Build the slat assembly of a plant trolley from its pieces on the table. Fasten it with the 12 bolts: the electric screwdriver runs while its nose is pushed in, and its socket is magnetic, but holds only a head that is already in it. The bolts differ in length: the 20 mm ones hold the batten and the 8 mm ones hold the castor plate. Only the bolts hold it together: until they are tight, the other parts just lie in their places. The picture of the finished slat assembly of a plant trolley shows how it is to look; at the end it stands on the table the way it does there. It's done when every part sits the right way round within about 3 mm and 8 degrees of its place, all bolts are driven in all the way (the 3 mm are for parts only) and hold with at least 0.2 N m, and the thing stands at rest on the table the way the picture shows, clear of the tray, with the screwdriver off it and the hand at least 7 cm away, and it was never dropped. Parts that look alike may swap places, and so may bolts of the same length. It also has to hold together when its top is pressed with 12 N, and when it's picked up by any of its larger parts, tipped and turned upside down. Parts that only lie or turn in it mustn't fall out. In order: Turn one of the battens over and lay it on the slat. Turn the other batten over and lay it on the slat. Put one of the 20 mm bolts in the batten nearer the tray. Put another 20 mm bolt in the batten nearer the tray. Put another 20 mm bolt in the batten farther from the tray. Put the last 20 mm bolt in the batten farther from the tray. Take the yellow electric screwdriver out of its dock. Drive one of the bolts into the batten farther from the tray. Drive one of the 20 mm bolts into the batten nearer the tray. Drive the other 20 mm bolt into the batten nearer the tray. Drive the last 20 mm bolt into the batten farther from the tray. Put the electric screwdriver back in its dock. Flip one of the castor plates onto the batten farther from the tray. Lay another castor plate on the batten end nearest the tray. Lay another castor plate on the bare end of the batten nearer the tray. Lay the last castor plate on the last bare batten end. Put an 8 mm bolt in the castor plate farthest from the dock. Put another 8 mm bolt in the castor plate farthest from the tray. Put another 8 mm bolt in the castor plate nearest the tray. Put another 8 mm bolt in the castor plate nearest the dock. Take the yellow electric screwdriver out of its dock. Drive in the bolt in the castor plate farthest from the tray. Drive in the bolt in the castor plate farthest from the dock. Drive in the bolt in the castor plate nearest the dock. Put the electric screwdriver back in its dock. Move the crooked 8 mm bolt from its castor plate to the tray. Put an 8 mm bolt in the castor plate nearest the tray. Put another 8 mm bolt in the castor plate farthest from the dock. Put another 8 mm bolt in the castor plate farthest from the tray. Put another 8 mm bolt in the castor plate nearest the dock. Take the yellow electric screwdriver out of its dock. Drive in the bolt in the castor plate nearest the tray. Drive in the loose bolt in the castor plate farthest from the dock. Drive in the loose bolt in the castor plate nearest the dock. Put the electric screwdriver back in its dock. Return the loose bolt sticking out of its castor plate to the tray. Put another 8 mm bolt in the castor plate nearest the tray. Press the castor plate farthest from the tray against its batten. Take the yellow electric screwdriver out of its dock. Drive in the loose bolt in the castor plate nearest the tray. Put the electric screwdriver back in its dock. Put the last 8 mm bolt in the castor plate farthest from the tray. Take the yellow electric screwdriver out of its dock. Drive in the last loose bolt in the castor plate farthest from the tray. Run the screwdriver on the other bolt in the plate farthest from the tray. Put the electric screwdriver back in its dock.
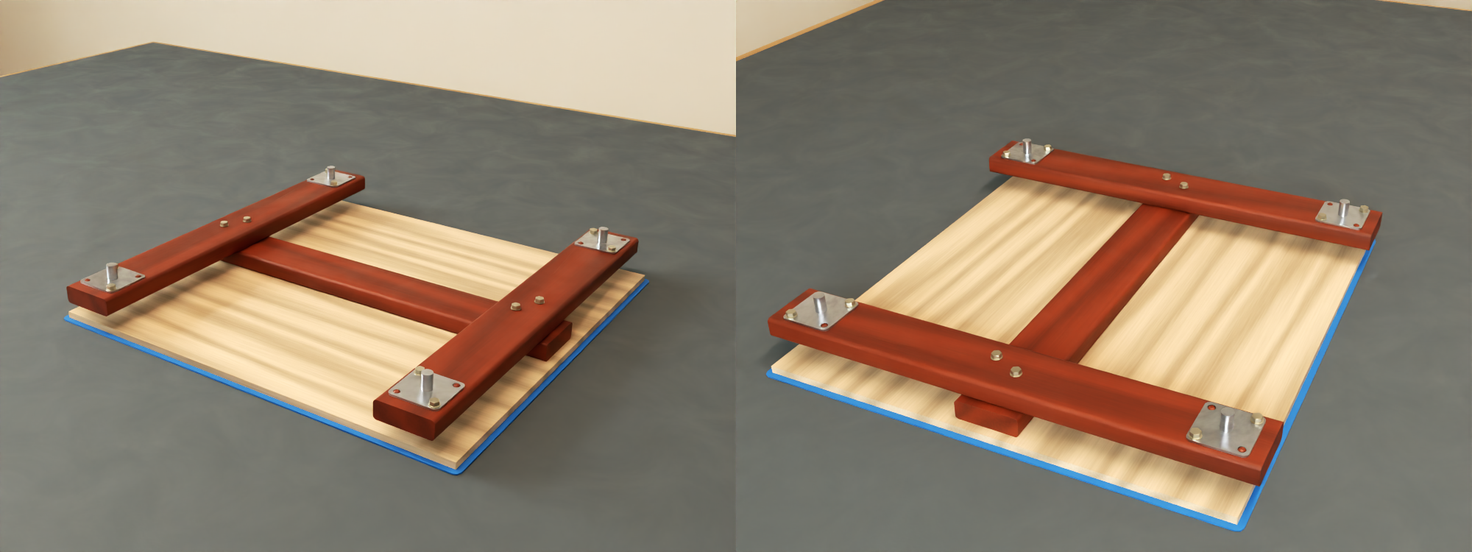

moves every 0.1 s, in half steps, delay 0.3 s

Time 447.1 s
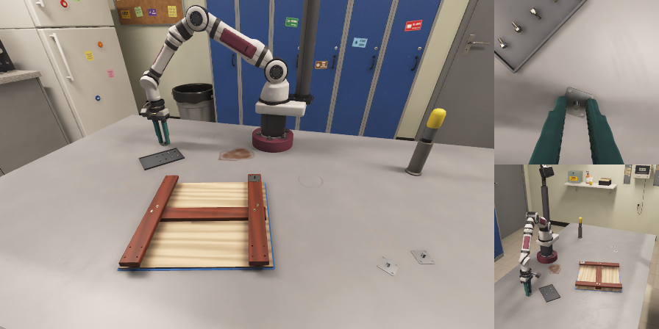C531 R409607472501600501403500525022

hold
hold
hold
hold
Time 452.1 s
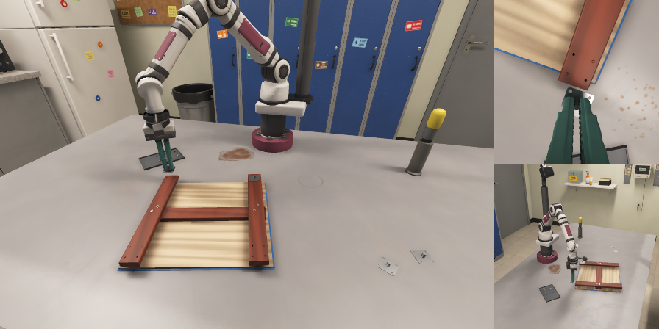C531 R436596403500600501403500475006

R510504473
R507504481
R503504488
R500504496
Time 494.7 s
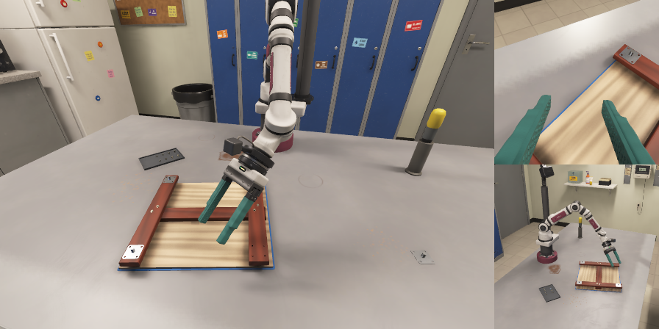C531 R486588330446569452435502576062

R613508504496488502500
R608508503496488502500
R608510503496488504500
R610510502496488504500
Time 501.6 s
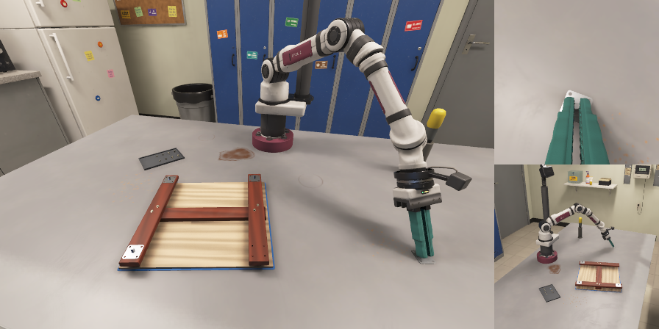C531 R592606329513585449403500475006

R468460498502518500500
R448464498502530500500
R432470499502540500500
R416474500500548502500
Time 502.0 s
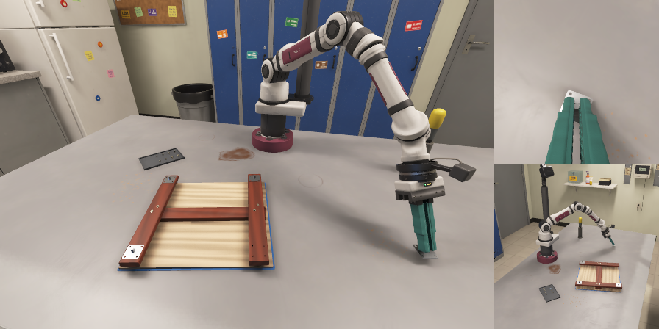C531 R591600329512585449402501478006

R404476501500556502500
R398480501500562502500
R392486501500562502500
R392490501500562504500
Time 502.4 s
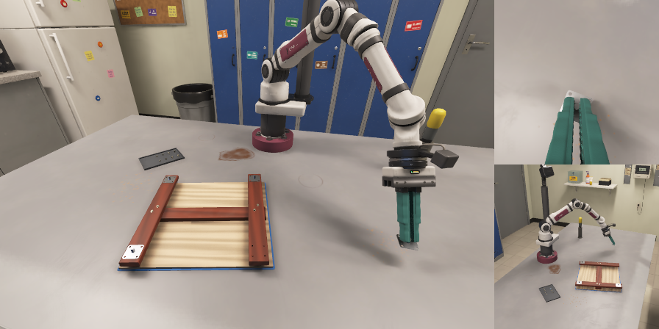C531 R577594329499586448400501505006

R394492501500564504500
R396492501500564502500
R394492499500562502500
R396494501500560502500
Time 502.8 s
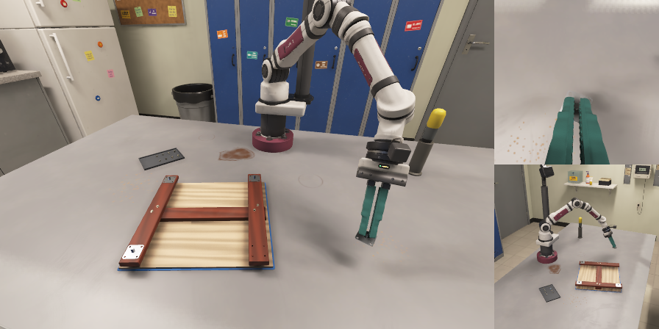C531 R552590329474586456415501552006

R402500507500558502500
R416508510500552502500
R433516511500542502500
R451520509500530502500
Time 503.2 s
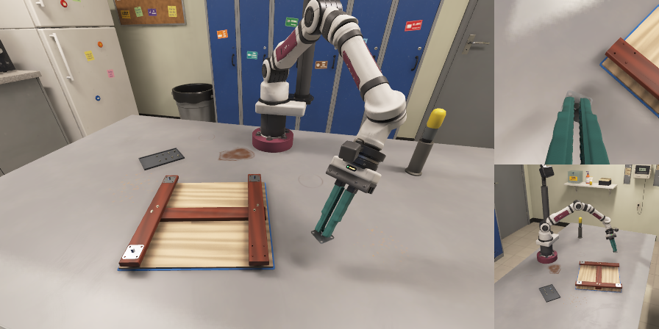C531 R533588329459586470441501581006

R468522504498520502500
R482520503500510502500
R490514501500504500500
R496510500
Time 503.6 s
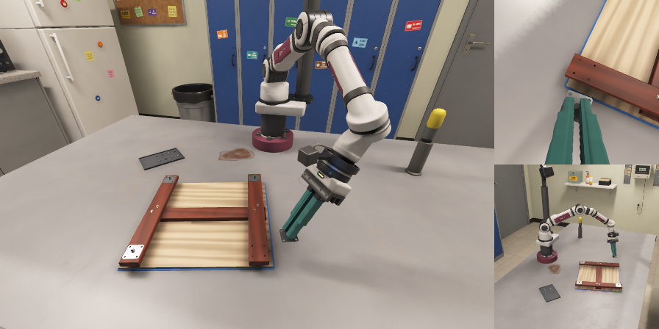C531 R518591331451586484469500595006

R500506500
hold
hold
hold
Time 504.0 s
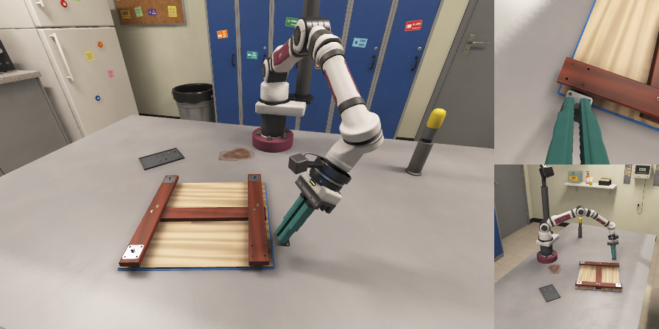C531 R515595332450585486474500597006

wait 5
R496502498
R490502497
R482502495
R474502494
R465502490
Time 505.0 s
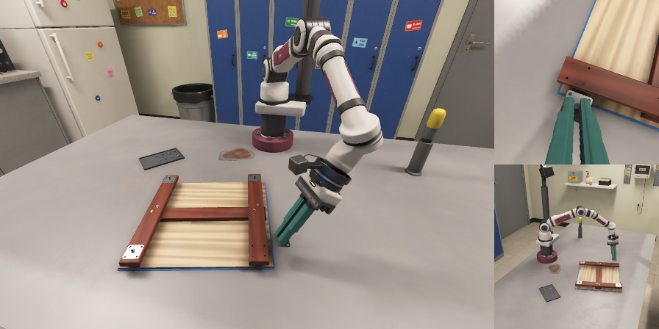C531 R515595332450585486474500597006

R463504488
R467504490
R473504492
R481506493
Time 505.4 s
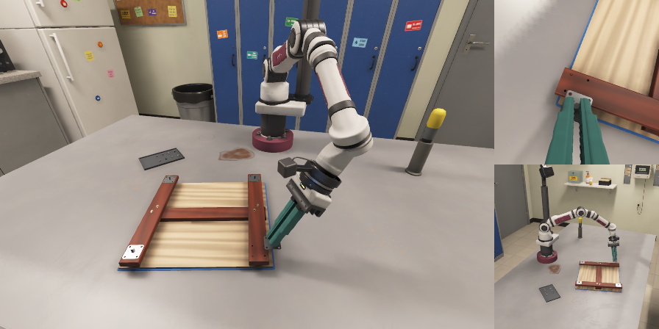C531 R509595330450585486474500597006

R490506497
R496506500
R500506502
R500506500
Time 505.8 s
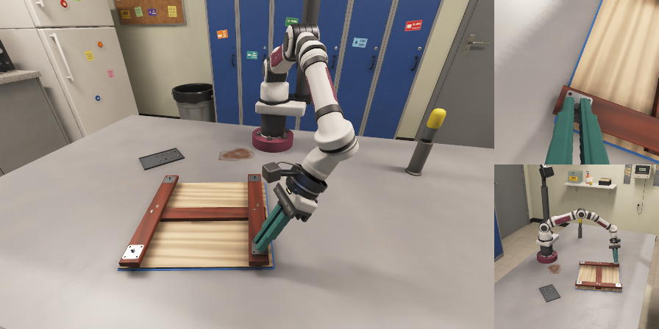C531 R504597329450585486474500597006

R500506500
R500504500
R500504500
hold
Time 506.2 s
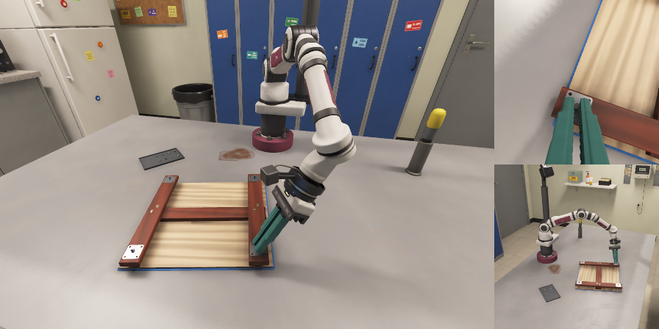C531 R503598329450585486474500597006

R500502500
hold
hold
hold
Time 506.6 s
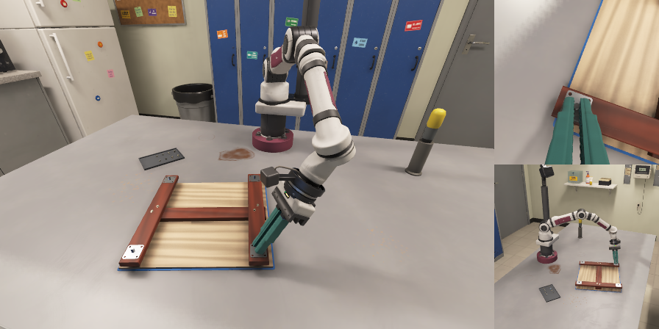C531 R503599329450585486474501597006

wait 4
R500502500500500500514
R500502500500500500508
hold
hold
R500498498500500500534
R500492498
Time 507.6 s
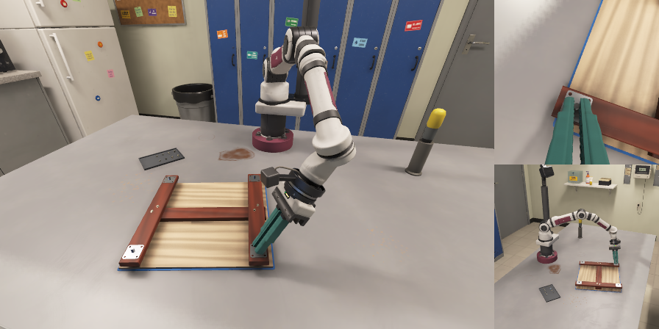C531 R503599329450585486474500597014

R500486500
R500478500
R500476500
R500480500
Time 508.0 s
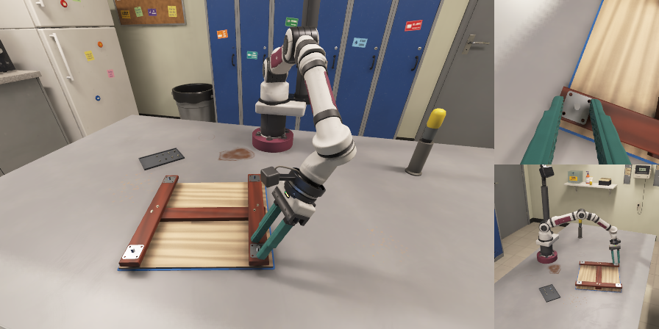C531 R503598328450585486474500597038

R502484500
hold
R500496500
hold
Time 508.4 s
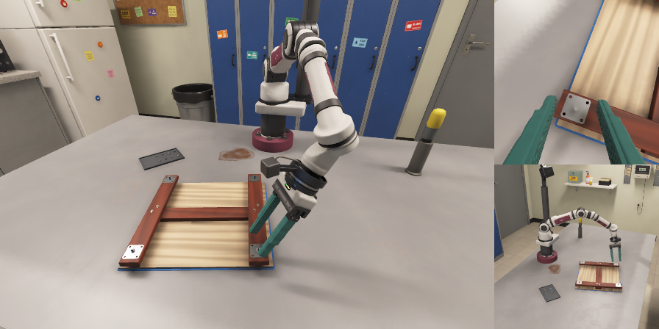C531 R503593328450585486474500597048

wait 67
R500500500500500500496
R498494502
R496488504500500500488
R489486513500504498500
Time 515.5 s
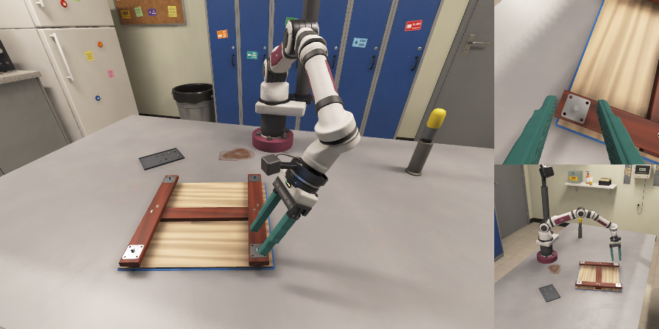C531 R504592328450585486474500597048

R480484525498508496492
R469488542497514492500
R458492555497518490492
R451494570497522488500
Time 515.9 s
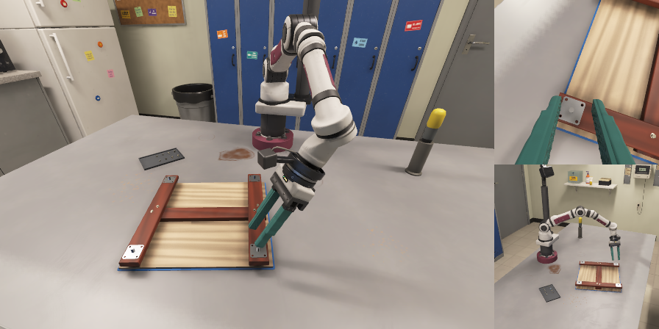C531 R502590330450586487476501597029

R445496582495526486495
R440500590495528484500
R436502593497528484500
R432506595497528484500
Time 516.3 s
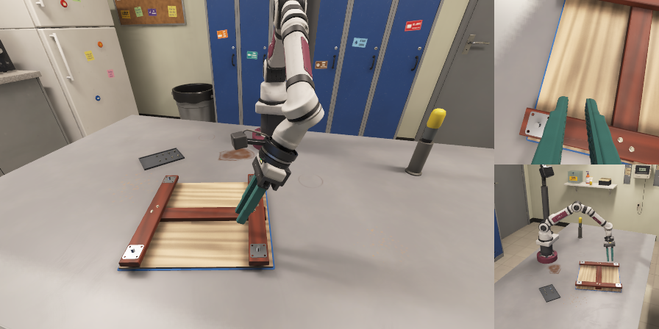C531 R491588346456590490492507599015

R430508597497530484500
R432506597497530484500
R438502594497528484500
R440502594497528484500
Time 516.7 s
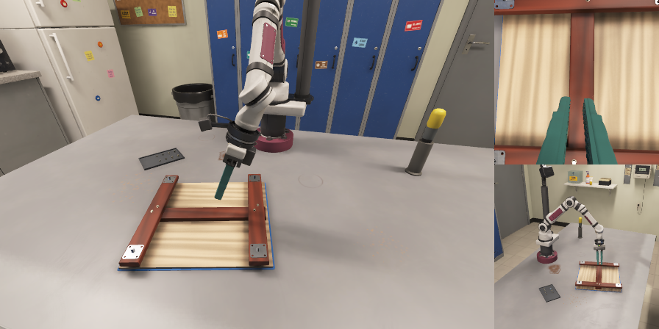C531 R477589366466594494513511598015

R440504592497530484500
R438508590495530486500
R436510591495528486500
R436510593497528486500
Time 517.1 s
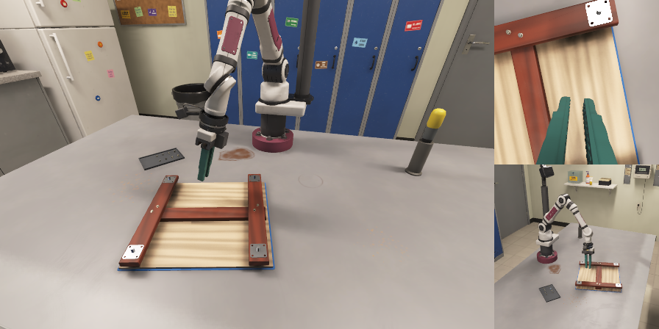C531 R465590386477597496535512593015

R438510592497528486500
R438510590497528486500
R436510589497528486500
R436510587497530486500
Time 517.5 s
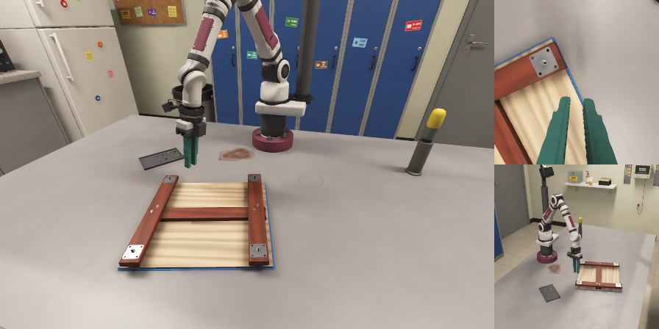C531 R453592403486599496552511585015

R438510582497530486500
R440512582495528486500
R440518582495526486500
R447522576497522488500
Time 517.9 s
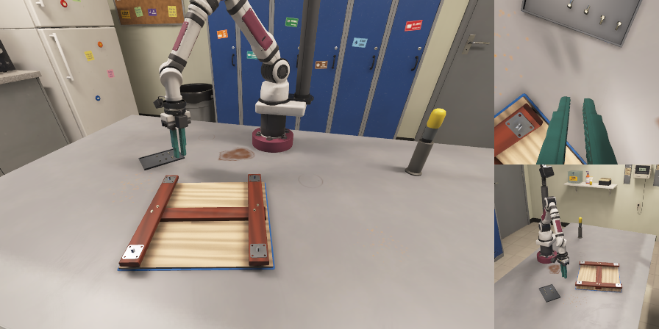C531 R440594421497600493570507571015

R454522563497520490500
R465522548498514494500
R474522534500510496500
R483518519
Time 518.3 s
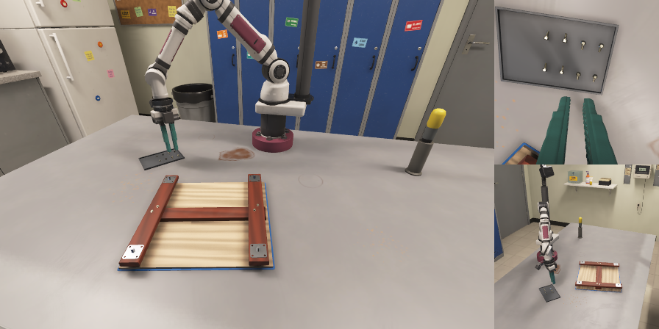C531 R429598437506599489582502557015

R493512509
R498508504
hold
hold
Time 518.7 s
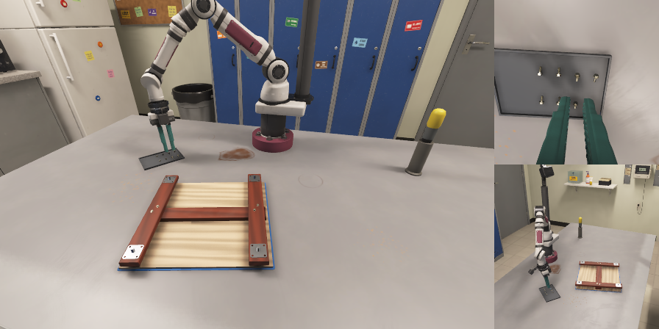C531 R424602444508599488585500552015

R498500498
hold
R500500500
hold
hold
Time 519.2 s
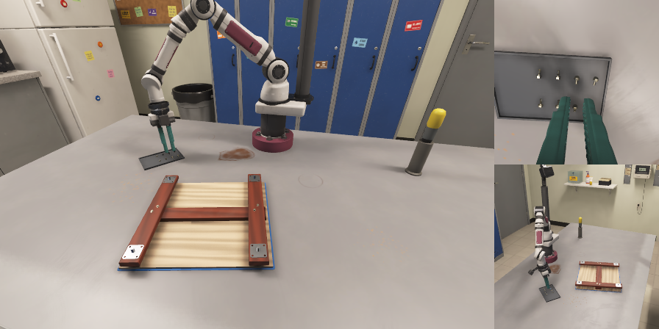C531 R424602444508599488585500552015

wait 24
R500502498500500500496
R502504496
R502506494500500500495
R504510494500498500506
R503512492
R504514494
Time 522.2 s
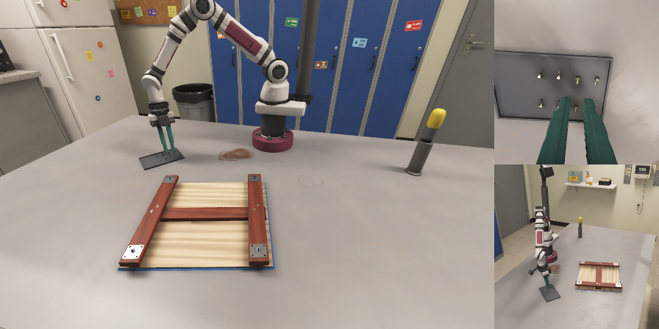C531 R424603443507599488585500552010

R502512496
R502508496
R502506498
R502506500
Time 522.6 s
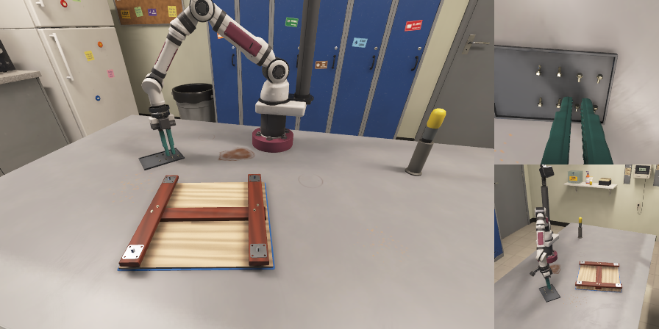C531 R425606442508599488585500553010

hold
R500502500
R500502502
hold
